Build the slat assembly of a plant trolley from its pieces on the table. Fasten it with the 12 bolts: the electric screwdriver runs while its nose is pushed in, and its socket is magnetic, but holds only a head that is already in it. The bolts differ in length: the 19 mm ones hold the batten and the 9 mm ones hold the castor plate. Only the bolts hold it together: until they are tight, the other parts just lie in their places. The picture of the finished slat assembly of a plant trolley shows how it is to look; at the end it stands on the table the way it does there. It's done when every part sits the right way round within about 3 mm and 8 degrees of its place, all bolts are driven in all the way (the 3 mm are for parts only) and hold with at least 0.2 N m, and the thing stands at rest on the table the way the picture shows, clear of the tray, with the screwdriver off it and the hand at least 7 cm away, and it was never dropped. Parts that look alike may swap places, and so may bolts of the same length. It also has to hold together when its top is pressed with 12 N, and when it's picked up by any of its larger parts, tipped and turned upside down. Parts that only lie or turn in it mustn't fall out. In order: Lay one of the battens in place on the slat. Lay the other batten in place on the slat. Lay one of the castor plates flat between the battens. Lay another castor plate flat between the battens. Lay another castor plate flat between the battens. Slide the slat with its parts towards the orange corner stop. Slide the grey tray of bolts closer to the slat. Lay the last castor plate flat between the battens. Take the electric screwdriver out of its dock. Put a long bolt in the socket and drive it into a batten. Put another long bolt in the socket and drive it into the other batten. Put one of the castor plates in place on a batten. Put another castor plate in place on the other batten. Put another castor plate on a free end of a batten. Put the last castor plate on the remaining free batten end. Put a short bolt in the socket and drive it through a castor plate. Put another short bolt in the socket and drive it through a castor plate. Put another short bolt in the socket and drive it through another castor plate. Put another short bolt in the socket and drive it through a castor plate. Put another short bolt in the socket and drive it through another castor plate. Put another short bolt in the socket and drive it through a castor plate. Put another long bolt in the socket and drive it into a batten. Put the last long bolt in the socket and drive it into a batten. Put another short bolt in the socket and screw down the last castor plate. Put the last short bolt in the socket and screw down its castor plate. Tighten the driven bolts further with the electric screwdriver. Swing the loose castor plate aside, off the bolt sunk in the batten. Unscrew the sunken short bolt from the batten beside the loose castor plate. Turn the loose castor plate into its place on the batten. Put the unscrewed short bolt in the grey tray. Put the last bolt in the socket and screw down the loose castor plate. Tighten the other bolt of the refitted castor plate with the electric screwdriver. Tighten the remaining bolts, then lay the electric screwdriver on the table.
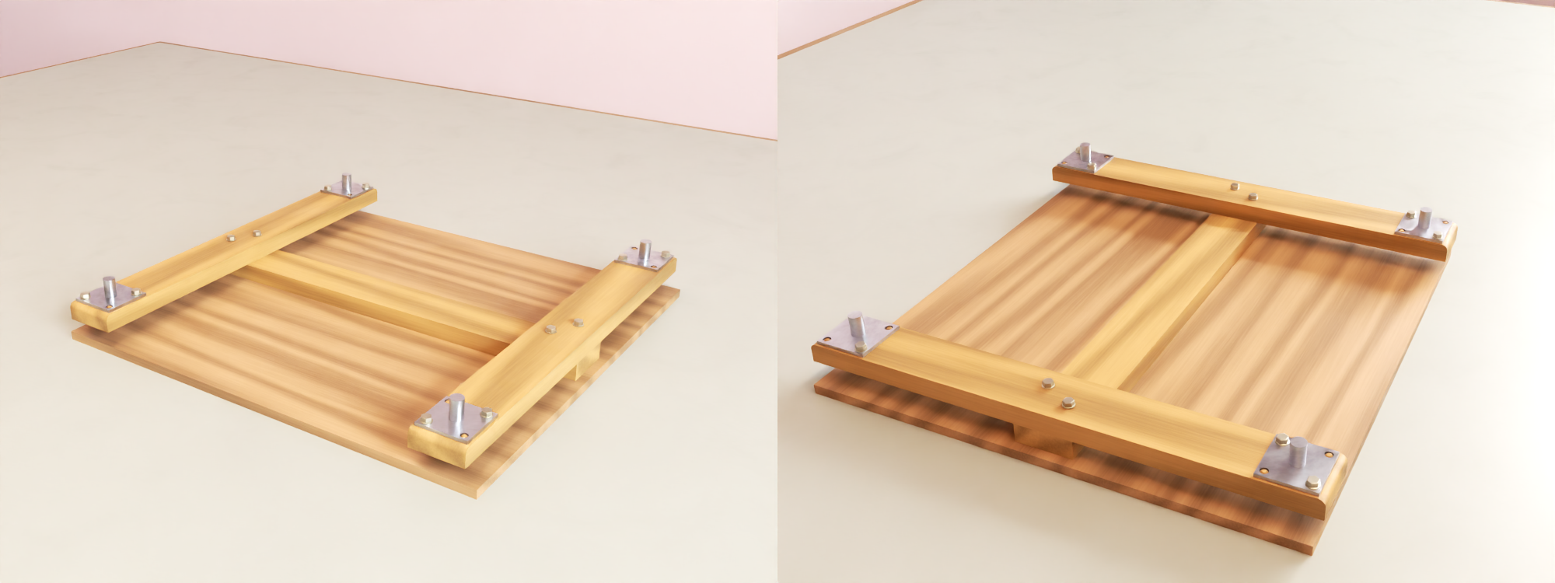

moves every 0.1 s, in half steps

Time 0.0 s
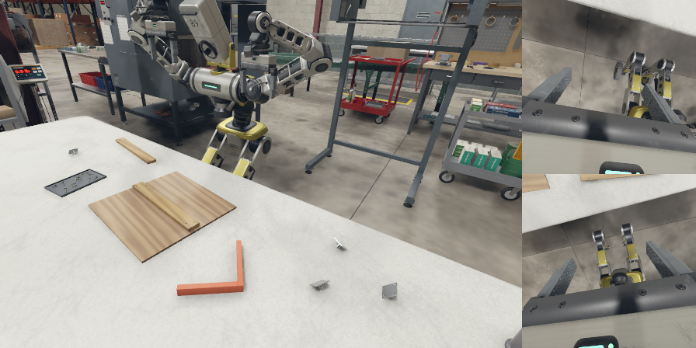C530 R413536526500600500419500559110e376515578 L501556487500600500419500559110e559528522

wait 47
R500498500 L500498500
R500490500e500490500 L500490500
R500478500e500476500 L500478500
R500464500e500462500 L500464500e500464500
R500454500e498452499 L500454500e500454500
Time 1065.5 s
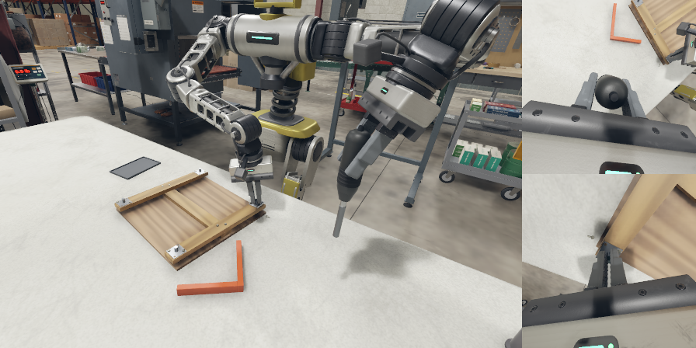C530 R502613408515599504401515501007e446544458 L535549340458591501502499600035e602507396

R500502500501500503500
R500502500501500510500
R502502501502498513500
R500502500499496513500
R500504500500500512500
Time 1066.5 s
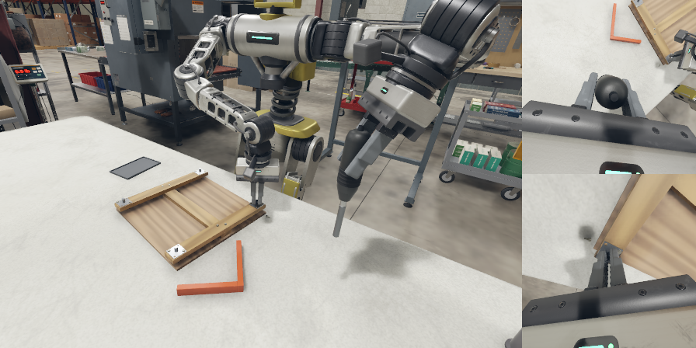C530 R503614408501600504400501501006e452541455 L535549340458591501502499600035e602507396

hold
hold
hold
hold
hold
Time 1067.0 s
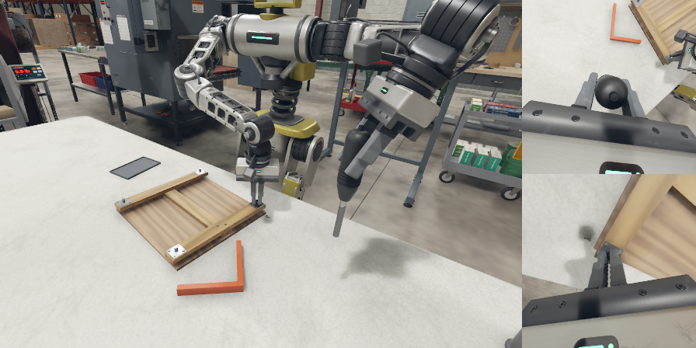C530 R503614408501600504400501501006e452541455 L535549340458591501502499600035e602507396

hold
hold
hold
hold
hold
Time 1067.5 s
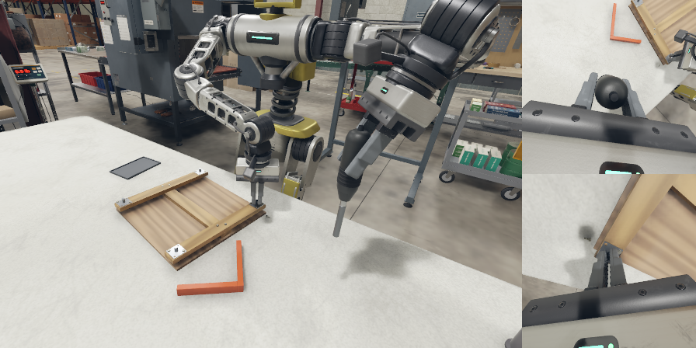C530 R503614408501600504400501501006e453541455 L535549340458591501502499600035e602507396

hold
hold
hold
hold
hold
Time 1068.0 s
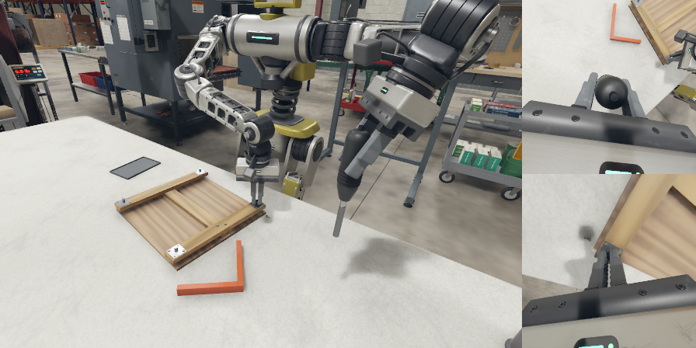C530 R503614408501600504400501501006e453541455 L535549340458591501502499600035e602507396

hold
hold
hold
hold
hold
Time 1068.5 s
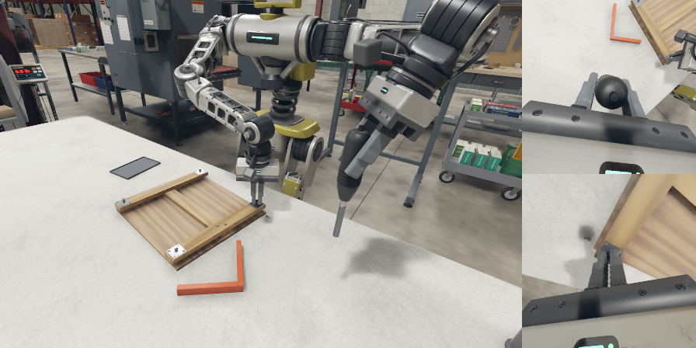C530 R503614408501600504400501501006e452541455 L535549340458591501502499600035e602507396

hold
hold
hold
hold
hold
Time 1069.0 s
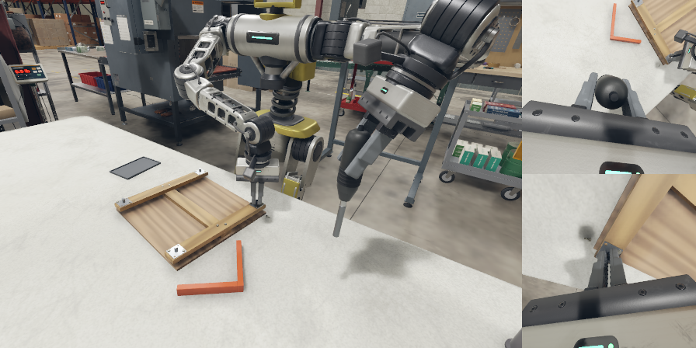C530 R503614408501600504400501501006e453541455 L535549340458591501502499600035e602507396

hold
hold
hold
hold
hold
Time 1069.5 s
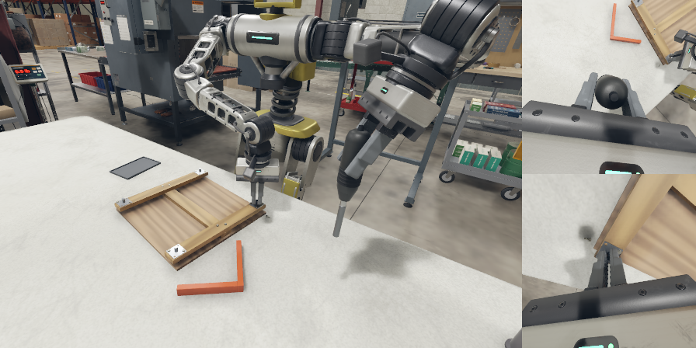C530 R503614408501600504400501501006e452541455 L535549340458591501502499600035e602507396

hold
hold
hold
hold
hold
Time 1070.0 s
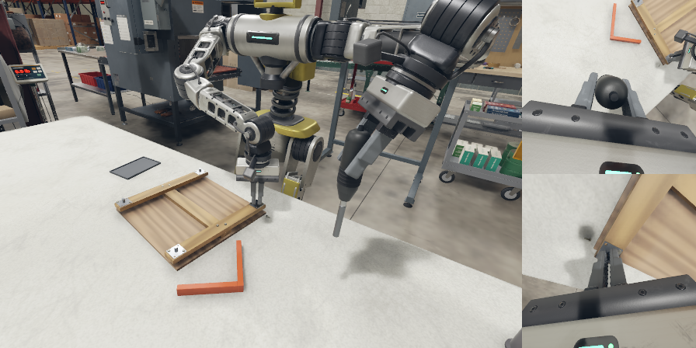C530 R503614408501600504400501501006e452541455 L535549340458591501502499600035e602507396

hold
hold
hold
hold
hold
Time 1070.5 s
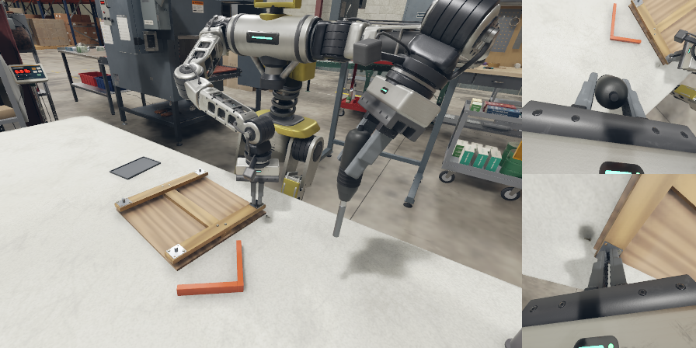C530 R503614408501600504400501501006e452541455 L535549340458591501502499600035e602507396

hold
hold
hold
hold
hold
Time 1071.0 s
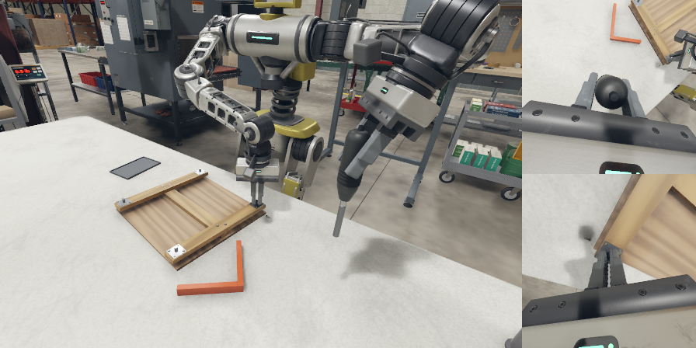C530 R503614408501600504400501501006e452541455 L535549340458591501502499600035e602507396

hold
hold
hold
hold
hold
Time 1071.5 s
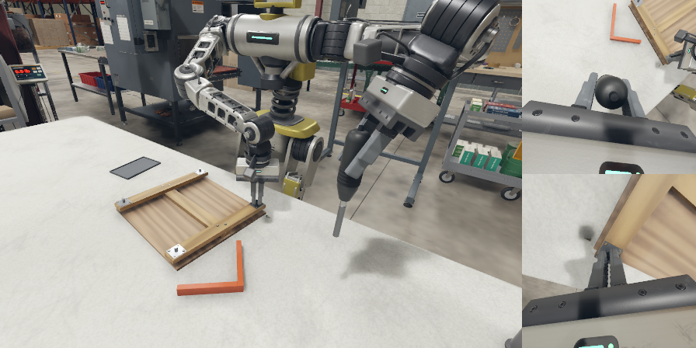C530 R503614408501600504400501501006e452541455 L535549340458591501502499600035e602507396

hold
hold
hold
hold
hold
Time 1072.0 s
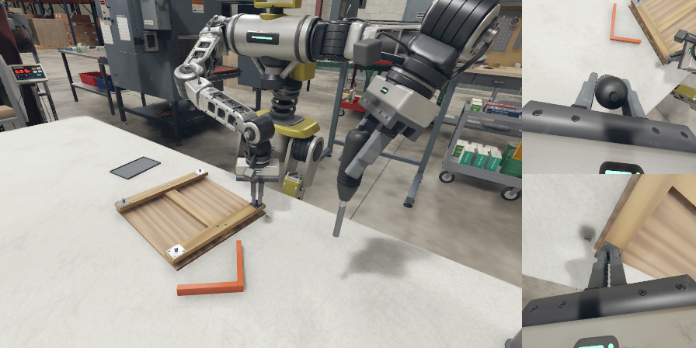C530 R503614408501600504400501501006e452541455 L535549340458591501502499600035e602507396

R499504502500500500500
hold
hold
hold
hold
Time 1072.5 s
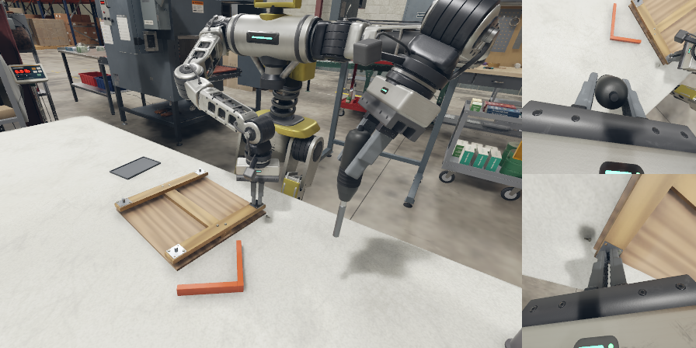C530 R503614408501600504400501501006e453541455 L535549340458591501502499600035e602507396

hold
hold
hold
hold
hold
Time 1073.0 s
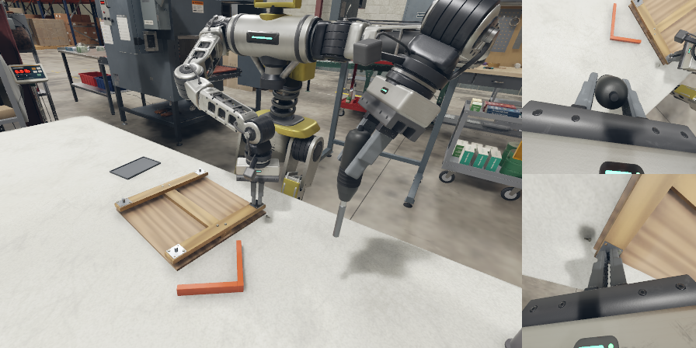C530 R503614408501600504400501501006e453541455 L535549340458591501502499600035e602507396

hold
hold
hold
hold
hold
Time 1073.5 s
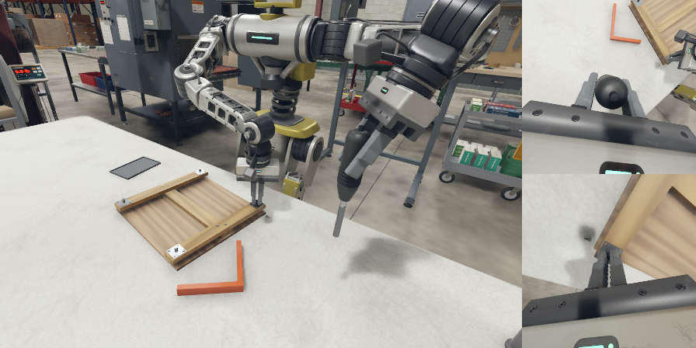C530 R503614408501600504400501501006e453541455 L535549340458591501502499600035e602507396

hold
hold
hold
hold
R500504500501500498516
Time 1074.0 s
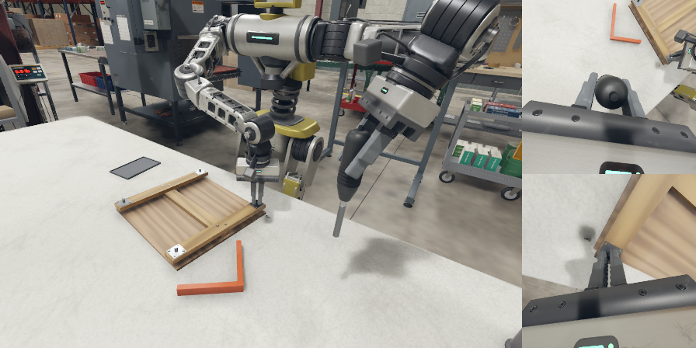C530 R503614408501600504400501501006e453541455 L535549340458591501502499600035e602507396

hold
hold
R499504502
R499502502
R499496502
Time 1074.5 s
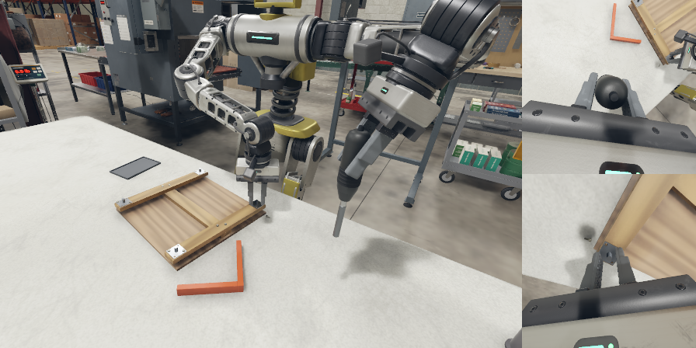C530 R503614408501600504400501501022e453541455 L535549340458591501502499600035e602507396

R499490502
R499480502
R500476500
R500476500
R500482500
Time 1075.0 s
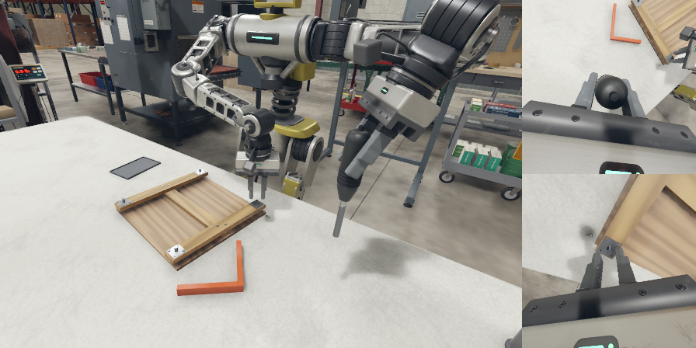C530 R503609408501600504400501501022e451539455 L535549340458591501502499600035e602507396

R498490499
hold
hold
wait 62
R502500501498498499503
R503500499497492498500
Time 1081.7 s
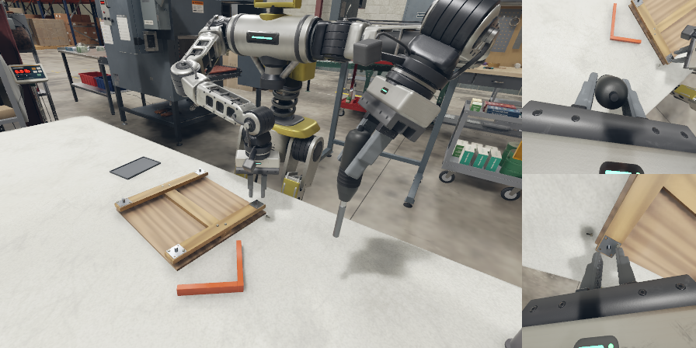C530 R502608408501600504400501501022e450539455 L535549340458591501502499600035e602507396

R505502496496484495492
R510502495494470491500
R514504492490456486495
R518504490484444483500
R521506489483436482500e482502506
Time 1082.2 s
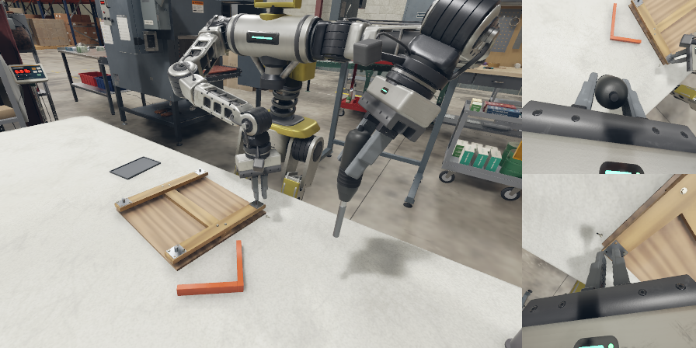C530 R505609406511599498406509469012e448540456 L535549340458591501502499600035e602507396

R523506489479434485500
R522506488476436485500
R522508488473436486500
R521512489473438486503
R517518492476448490500
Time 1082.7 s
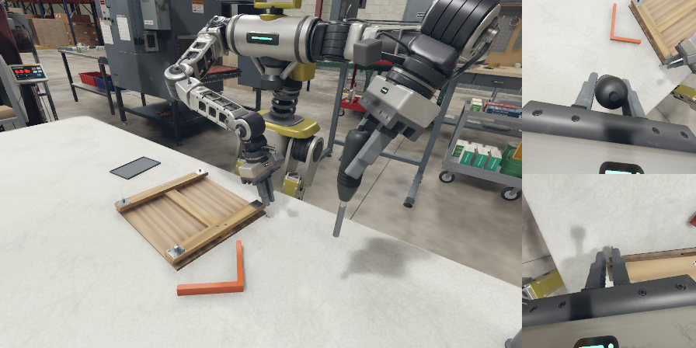C530 R511610403526596488437508423012e445543458 L535549340458591501502499600035e602507396

R513524494481462493495
R509526496486476496500
R504526498492486497500
R501520498
R501514498
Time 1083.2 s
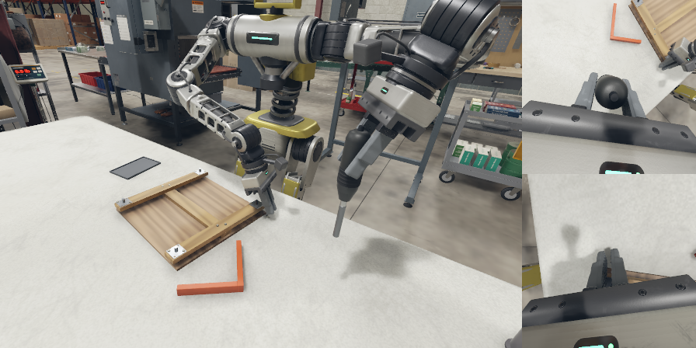C530 R513617402535592484460500408009e445547460 L535549340458591501502499600035e602507396

hold
hold
hold
hold
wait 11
R500504500
